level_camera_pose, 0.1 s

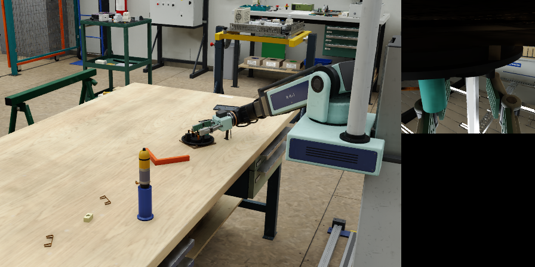R 8 666 1906, -84 14 -52, 52 1 -85, 42. Base. Camera 1488, 1 34 94, 100 -2 0
R502666726416514448552501415042 B500500500

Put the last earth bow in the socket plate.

R503662728416517449552501415042
